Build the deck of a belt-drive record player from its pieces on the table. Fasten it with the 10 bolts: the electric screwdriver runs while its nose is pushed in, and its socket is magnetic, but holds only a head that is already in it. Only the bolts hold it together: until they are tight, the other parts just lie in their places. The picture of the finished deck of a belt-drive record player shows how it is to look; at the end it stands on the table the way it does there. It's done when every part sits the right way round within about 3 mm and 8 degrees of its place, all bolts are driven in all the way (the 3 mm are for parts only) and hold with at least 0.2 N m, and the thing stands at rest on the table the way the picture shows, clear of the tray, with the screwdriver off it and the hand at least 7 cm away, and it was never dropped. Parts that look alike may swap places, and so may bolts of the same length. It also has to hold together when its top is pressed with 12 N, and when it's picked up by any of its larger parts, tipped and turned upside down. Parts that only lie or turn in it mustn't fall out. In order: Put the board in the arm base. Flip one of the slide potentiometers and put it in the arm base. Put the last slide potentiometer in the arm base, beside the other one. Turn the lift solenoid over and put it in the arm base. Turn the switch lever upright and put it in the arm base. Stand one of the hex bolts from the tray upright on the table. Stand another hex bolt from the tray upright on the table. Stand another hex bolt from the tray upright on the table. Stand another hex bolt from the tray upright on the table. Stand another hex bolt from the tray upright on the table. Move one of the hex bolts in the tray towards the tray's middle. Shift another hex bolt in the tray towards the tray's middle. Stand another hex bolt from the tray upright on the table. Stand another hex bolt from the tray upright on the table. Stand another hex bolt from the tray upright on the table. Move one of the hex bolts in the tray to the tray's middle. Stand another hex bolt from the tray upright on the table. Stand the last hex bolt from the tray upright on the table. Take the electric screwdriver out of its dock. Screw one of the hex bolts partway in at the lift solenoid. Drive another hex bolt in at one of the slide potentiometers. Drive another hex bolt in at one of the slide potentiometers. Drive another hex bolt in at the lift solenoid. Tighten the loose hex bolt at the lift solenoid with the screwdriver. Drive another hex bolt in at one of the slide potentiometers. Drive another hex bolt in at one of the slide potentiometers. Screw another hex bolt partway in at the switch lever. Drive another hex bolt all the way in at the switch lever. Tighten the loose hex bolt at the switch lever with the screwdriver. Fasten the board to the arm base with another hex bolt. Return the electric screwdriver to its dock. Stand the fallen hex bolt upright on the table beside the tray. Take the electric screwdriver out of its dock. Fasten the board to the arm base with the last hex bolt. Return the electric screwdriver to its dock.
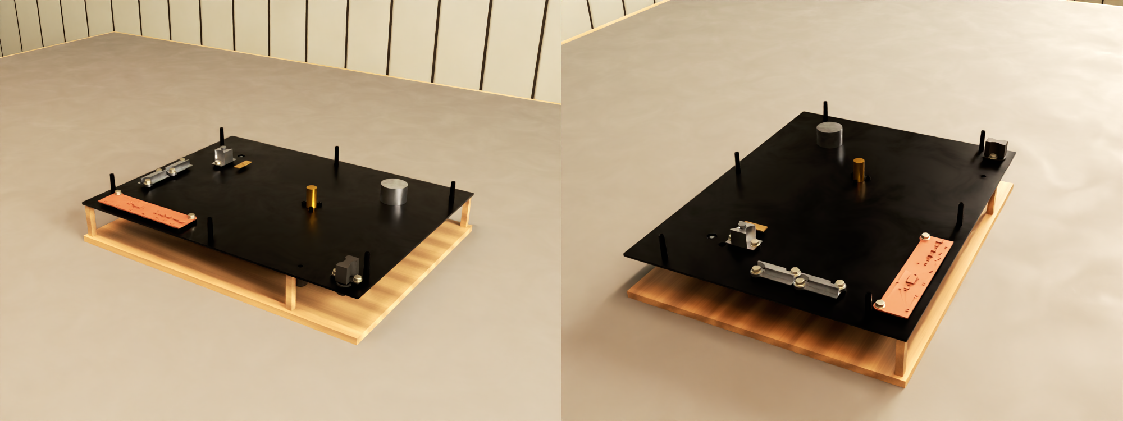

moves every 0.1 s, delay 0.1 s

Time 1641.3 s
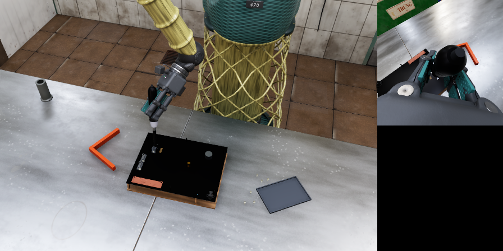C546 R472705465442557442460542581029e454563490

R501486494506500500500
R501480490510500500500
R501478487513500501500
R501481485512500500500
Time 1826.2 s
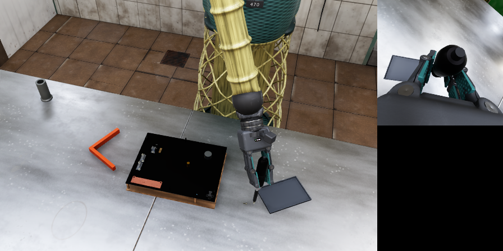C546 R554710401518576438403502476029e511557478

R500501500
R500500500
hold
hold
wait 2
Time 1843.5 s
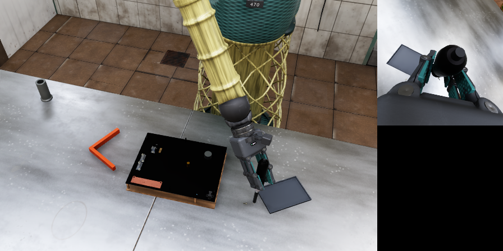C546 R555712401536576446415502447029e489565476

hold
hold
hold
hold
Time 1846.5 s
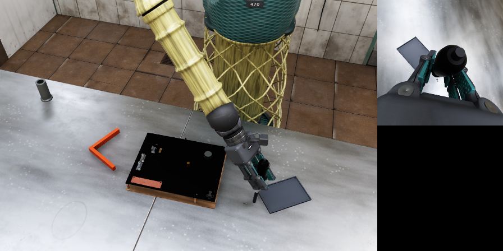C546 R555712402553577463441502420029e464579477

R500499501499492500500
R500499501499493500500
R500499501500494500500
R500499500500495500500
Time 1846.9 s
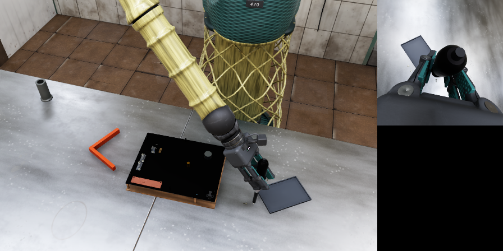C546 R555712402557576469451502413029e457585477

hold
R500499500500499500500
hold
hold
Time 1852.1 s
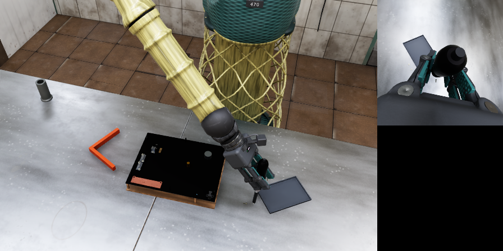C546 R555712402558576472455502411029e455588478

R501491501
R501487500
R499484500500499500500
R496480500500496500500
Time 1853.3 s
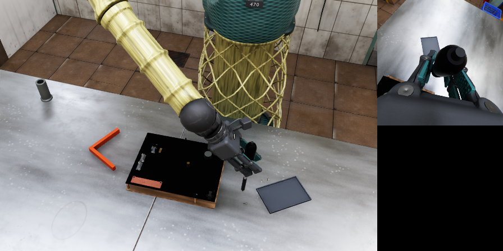C546 R544695403564576496492501400029e438594486

R480493502500481499500
R480494501500481499500
R480496500500481500500
R481498501500481501500
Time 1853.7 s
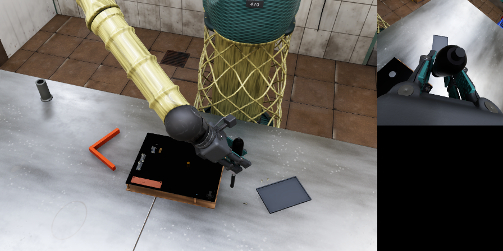C546 R535691404564576514520501402029e435600486

R482499501501481500500
R481501501501481500500
R481504501500481500500
R482506501500481500500
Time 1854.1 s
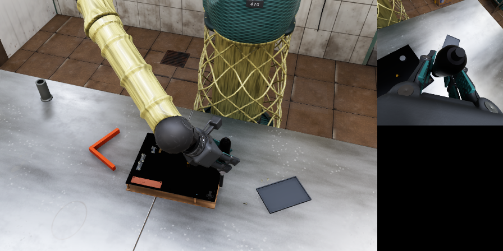C546 R527691404557576531546502411029e438604484

R484508502500483500500
R487509501500487501500
R491510501500491501500
R496512501500494500500
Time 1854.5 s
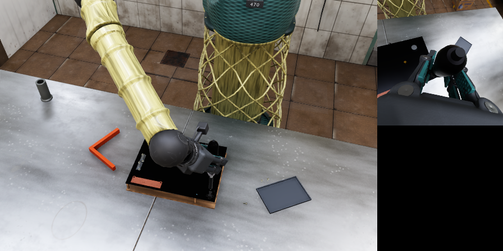C546 R519694405548576543565502424029e441607480

R498510500500497500500
R499505500
hold
hold
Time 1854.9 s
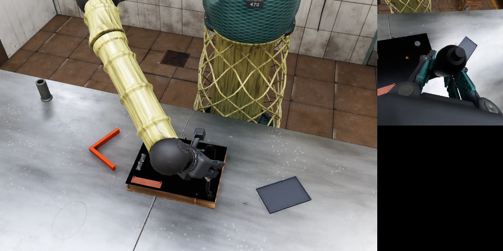C546 R518698405546576546570502428029e443610479

hold
hold
hold
hold
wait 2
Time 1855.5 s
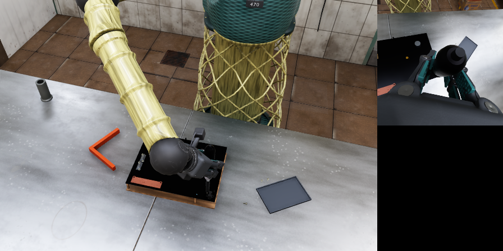C546 R518698405546576546569502428029e443610479

hold
hold
hold
hold
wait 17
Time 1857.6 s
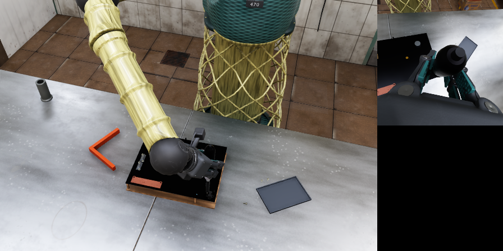C546 R518698405546576546569502428029e443610479

hold
hold
hold
hold
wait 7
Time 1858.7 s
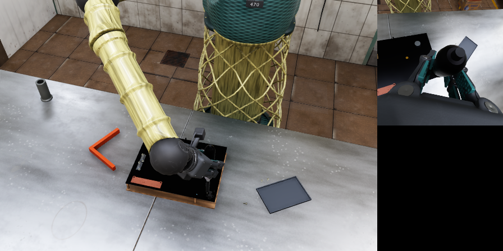C546 R518698405546576546569502428029e443610479

hold
hold
hold
hold
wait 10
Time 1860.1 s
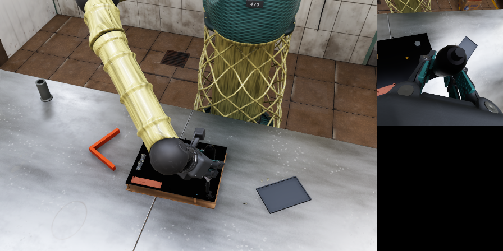C546 R518698405546576546569502428029e443610479

hold
hold
hold
hold
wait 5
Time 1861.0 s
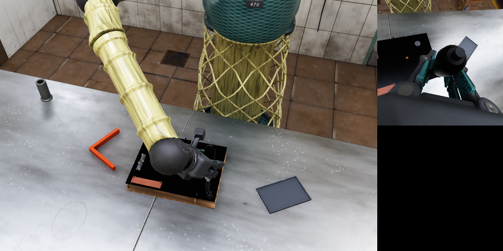C546 R518698405546576546569502428029e443610479

hold
hold
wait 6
R500500500
R499502499
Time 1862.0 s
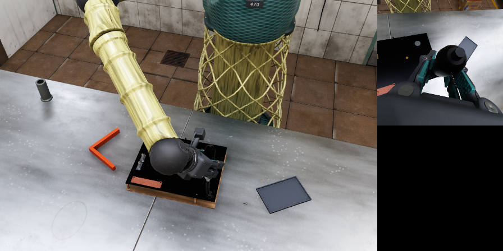C546 R518698405546576546569502428029e443610479

R499503499
R500503500
R501503501
R501503500
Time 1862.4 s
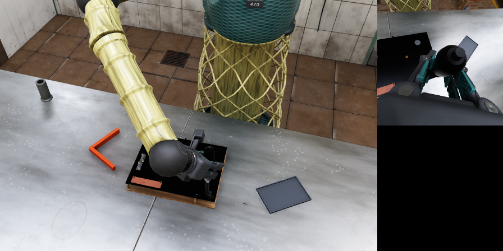C546 R517700405546576546569502428029e443611479

hold
R501500500
R502500500
R501500500
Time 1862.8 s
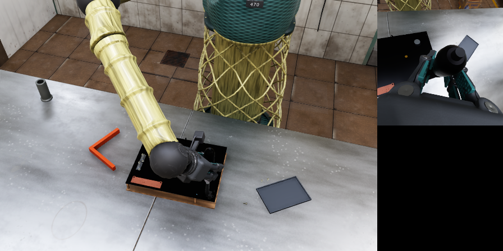C546 R518701405546576546569502428029e443611478

R500501500
R500501501
R500501501
R501501500
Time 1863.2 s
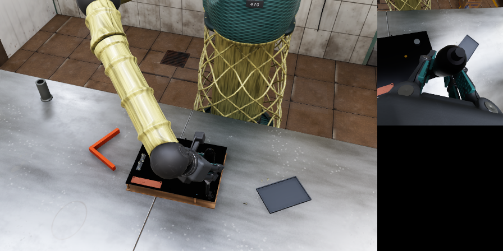C546 R518702405546576546569502428029e444612478

R501501500
hold
R500500500
R500501500
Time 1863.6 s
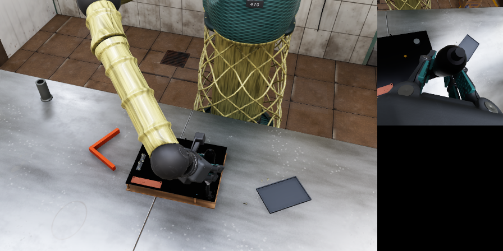C546 R518703405546576546569502428029e444612478

hold
R501501501
R501499500
hold
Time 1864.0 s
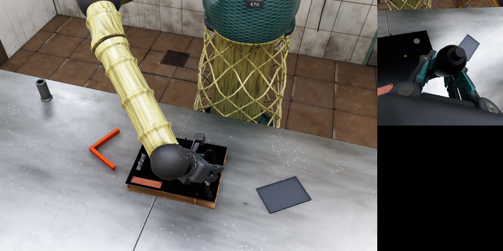C546 R518703405546576546569502428029e444612478

R500499500
hold
hold
hold
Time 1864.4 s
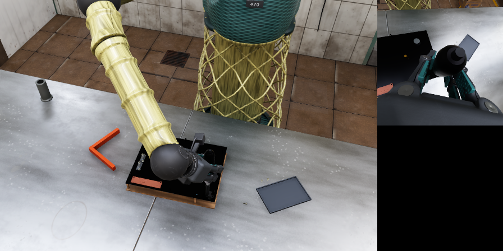C546 R518703405546576546569502428029e444612478

R501500500
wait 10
R500501500
hold
R500501499
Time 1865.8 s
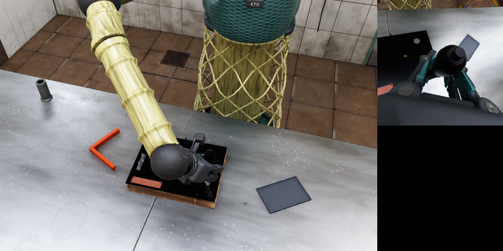C546 R518703405546576546569502428029e444612478

R501501499
R501501500
R501501501
R501501502
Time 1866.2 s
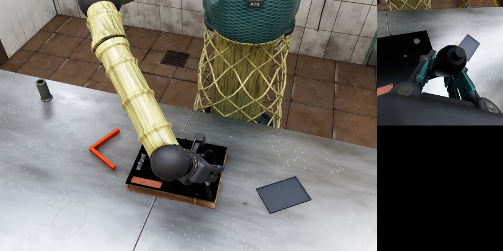C546 R518703405546576546569502428029e444612478

hold
R500501501
R499501501
R499501500
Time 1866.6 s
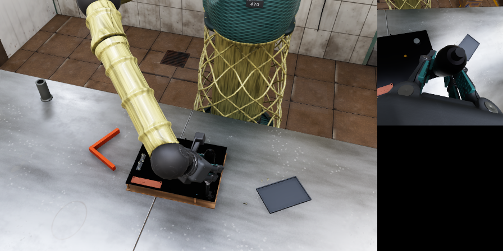C546 R518703405546576546569502428029e444612478

hold
R500501499
hold
hold
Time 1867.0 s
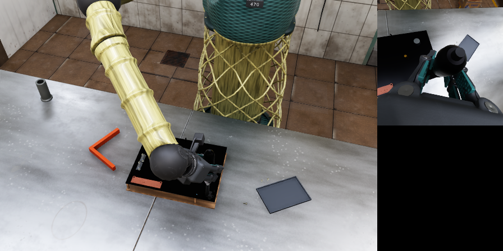C546 R518703405546576546570502428029e444612478

R501501500
hold
R501502501
R501504501
R500504501
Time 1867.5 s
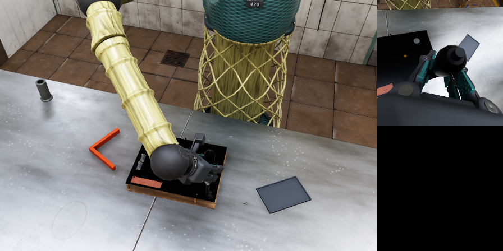C546 R518703405546576546569502428029e444612478

R500504501
hold
hold
R501502500
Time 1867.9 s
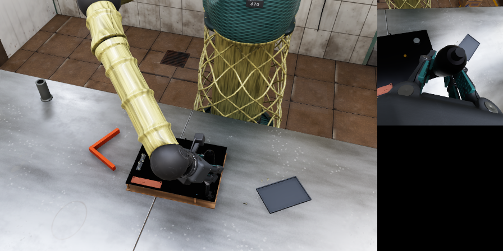C546 R518704405546576546569502428029e444613478

hold
R500503500
hold
hold
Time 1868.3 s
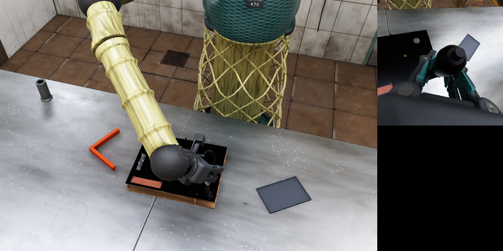C546 R518704405546576546570502428029e444613478

hold
hold
hold
hold
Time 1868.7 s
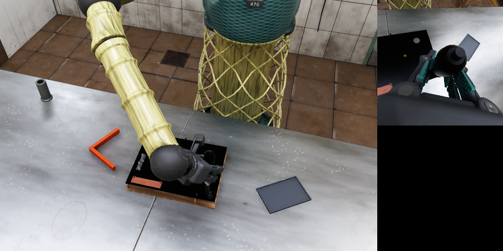C546 R518704405546576546570502428029e444613478

hold
hold
hold
hold
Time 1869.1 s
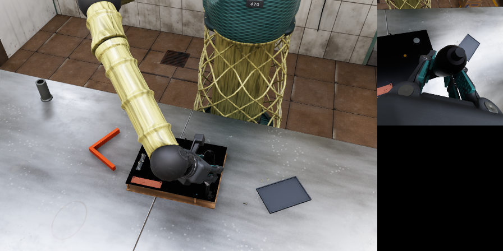C546 R518704405546576546570502428029e444613478

hold
hold
hold
hold
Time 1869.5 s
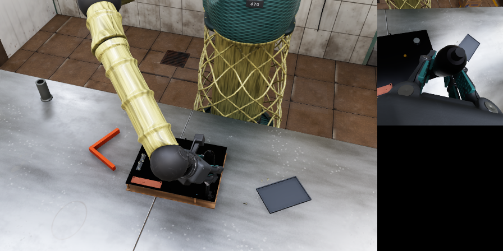C546 R518704405546576546570502428029e444613478

hold
hold
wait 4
Re505493498
hold
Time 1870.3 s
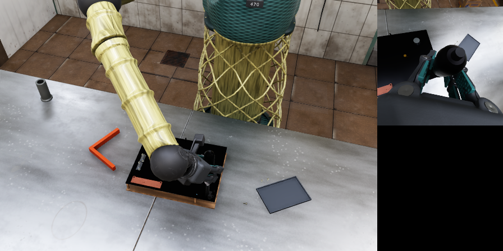C546 R518704405546576546569502428029e444613478

hold
hold
R499500501499500499500
R498499502498500498500
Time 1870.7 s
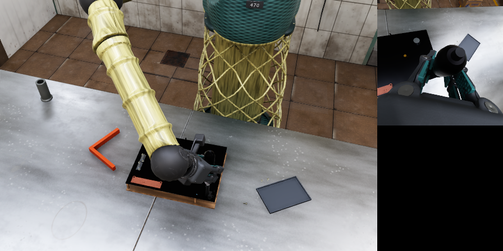C546 R518704405546576546569502428029e445611478

R496498505496500496500
R494499507494500495500
R492499508493500493500
R491500508493500492500
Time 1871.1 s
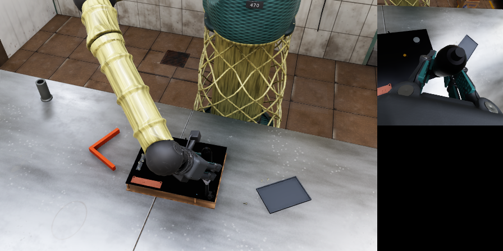C546 R516704407550576542569494428029e439610481

R490500508492500491500
R491500508492500492500
R492500508493500493500
R494499507494499494500
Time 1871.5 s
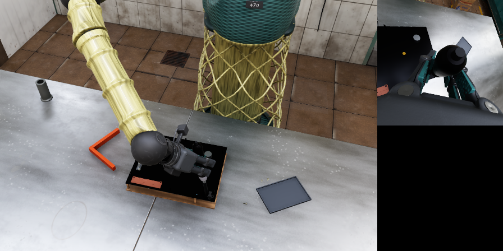C546 R512704410559574533567477430029e428613489

R496497504497499496500
R499494501
R500496500500500500500
hold
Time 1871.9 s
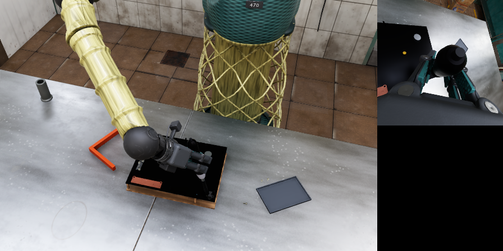C546 R510704412564571529566469432029e423615493

hold
hold
hold
hold
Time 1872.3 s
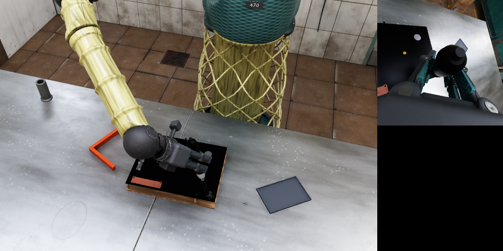C546 R510703412563572529566469432029e423614494

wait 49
R501498500
R503492498502500503500
R506485495505500506500
R510480491507500508500
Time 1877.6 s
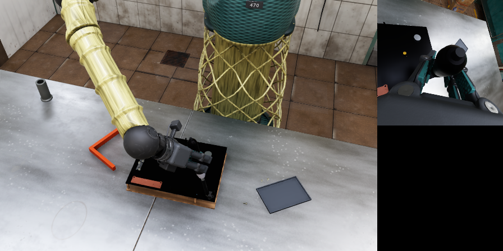C546 R511702412563572530567471431029e424613493

R513479490508500509500
R512483494506503505500
R510489500502506500500
R510494504499511495500
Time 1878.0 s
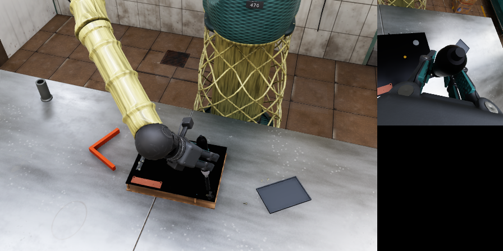C546 R515695408555575537568485428029e433606487

R513496505499515493500
R517498505500517492500
R519499505501518493500
R519500506502518493500e481509515
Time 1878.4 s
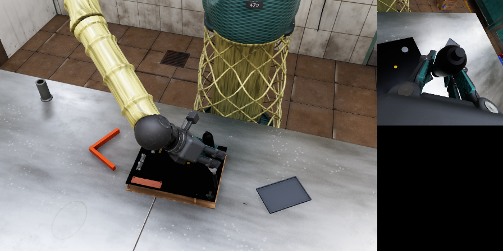C546 R521693410567570524551480416029e426607492

R517500506502519493500
R516501505503519494500
R516502505504519494500
R516501505505518495500
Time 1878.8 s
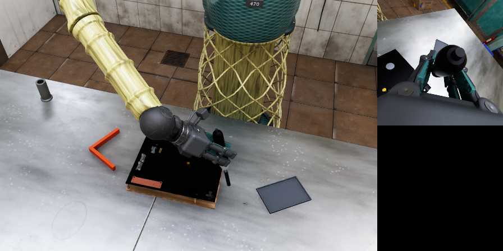C546 R528694412578563507525480405029e420609498

R516501505505518495500
R515501504505518496500
R515502505505519497500
R515502505506519497500
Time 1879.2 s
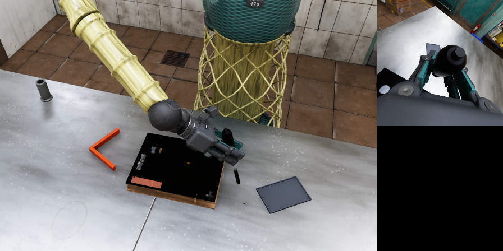C546 R535695413581557490497486401029e417609501

R515503504506518497500
R515504504506518498500
R515504504507518499500
R516503505507518500500
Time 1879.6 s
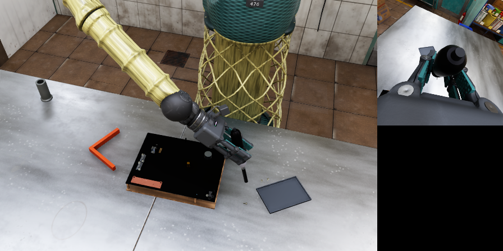C546 R541697415578556473470496405029e418605500

R516503505506518501500
R515503505506518501500
R514504505507518501500
R513504505506518502500
